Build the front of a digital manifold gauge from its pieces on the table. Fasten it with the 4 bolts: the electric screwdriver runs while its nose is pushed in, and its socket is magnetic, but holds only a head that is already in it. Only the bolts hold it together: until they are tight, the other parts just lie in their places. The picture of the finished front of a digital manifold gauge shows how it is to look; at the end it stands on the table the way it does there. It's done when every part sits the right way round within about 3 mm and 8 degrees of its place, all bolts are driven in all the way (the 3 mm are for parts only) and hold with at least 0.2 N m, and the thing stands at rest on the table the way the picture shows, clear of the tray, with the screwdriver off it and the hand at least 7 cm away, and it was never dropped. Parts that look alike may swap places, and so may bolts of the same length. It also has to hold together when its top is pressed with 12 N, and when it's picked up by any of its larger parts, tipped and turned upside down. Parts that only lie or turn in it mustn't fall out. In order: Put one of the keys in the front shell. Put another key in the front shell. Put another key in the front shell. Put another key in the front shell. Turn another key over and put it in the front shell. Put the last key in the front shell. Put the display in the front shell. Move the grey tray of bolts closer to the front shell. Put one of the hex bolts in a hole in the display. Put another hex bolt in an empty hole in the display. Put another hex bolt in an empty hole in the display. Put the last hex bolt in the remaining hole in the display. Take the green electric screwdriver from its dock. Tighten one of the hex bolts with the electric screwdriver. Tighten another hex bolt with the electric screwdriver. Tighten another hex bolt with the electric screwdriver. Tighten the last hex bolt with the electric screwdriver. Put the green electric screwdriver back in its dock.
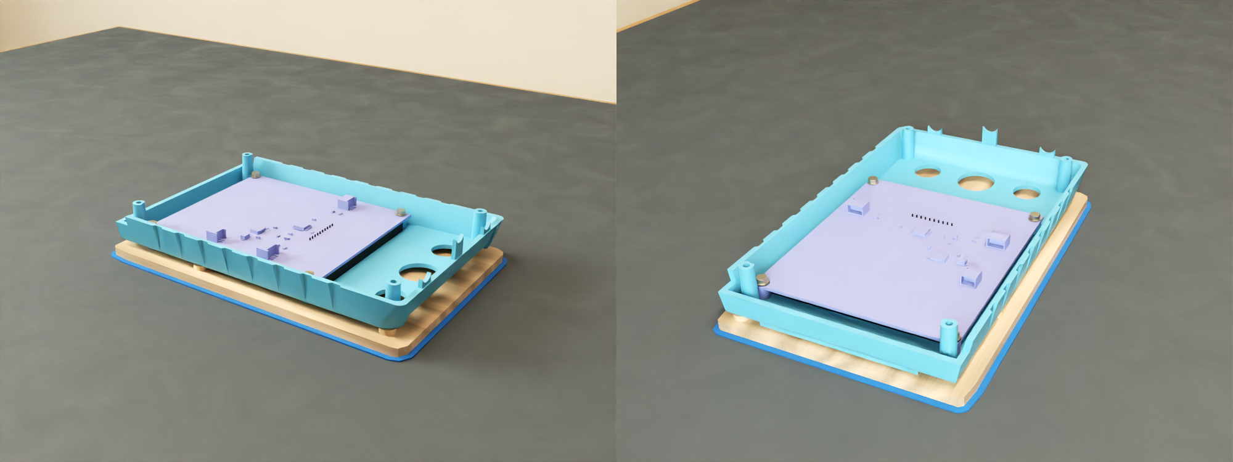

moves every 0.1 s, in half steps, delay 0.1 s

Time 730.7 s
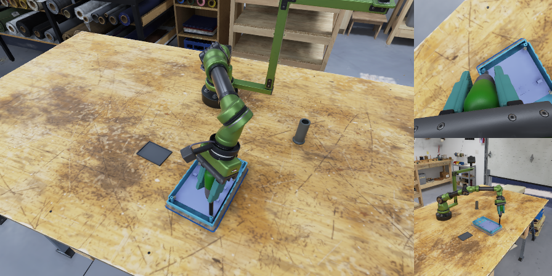C545 R496637332473594480437499578037e503594420

R434488537
R428494542499500499500
R427496541
R428498540
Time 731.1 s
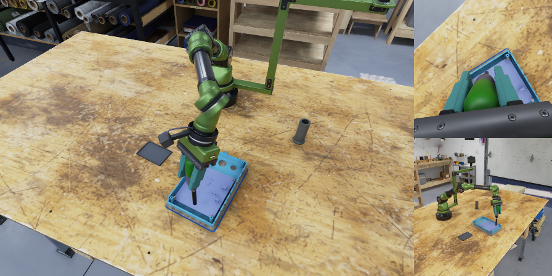C545 R483635340473594479437500578037e493584428

R434498537
R443498532e460484533
R459500523
R477504513
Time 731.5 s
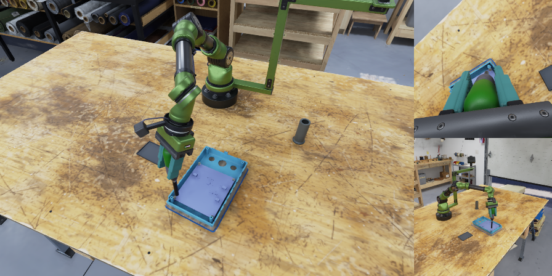C545 R469635347474594479437500578037e483578436

R490504506
R497502503
hold
hold
hold
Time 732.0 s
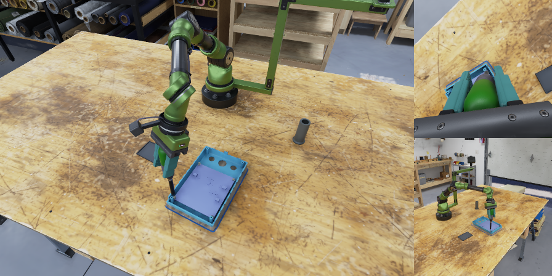C545 R467636348474594479437500578037e481578438

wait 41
R499500499
R499502496500500497500
R498506494
R500508497
R501510499
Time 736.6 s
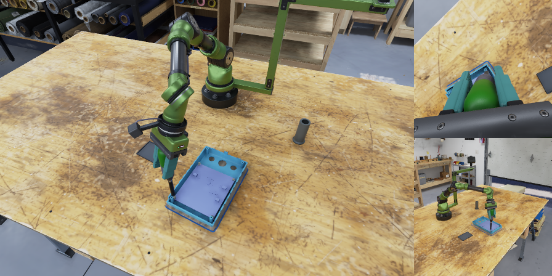C545 R467636347475594479437500578037e480579437

R500510500
R499510499
R499510499
R499514499
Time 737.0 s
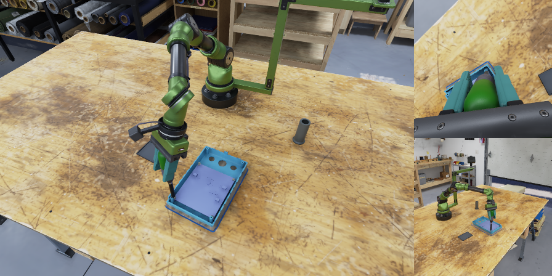C545 R467638347475594479437500578037e480579437

R499516499
R499516501
R497518503
R498520504
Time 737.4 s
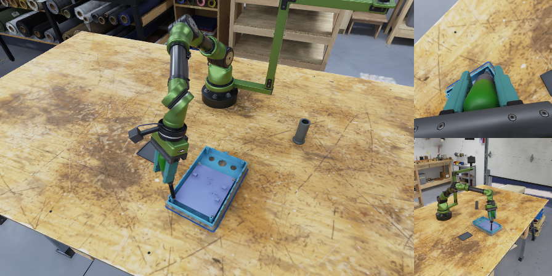C545 R467639346474594478437501578037e480579437

R501522504
R504524504
hold
hold
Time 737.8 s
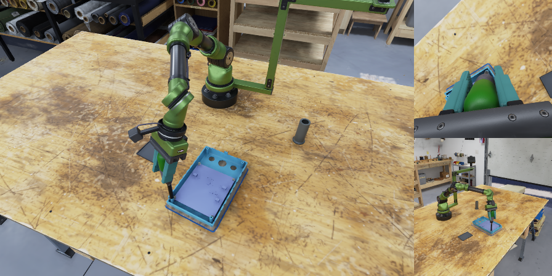C545 R466639347474594478437501578037e480579437

R503526503
R503526503
R504528504
hold
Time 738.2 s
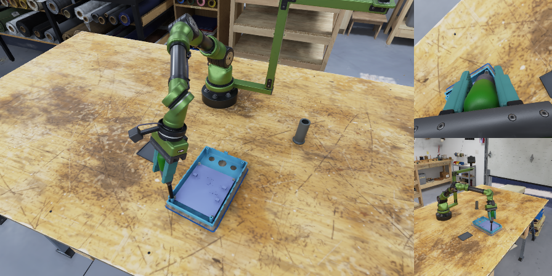C545 R466639346474594478437501578037e480579437

hold
hold
R503530503
hold
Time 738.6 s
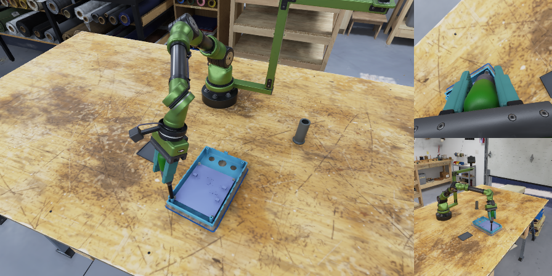C545 R467639346473594478437501578037e480579437

R500498500500500500500
R503498503501500499500
hold
hold
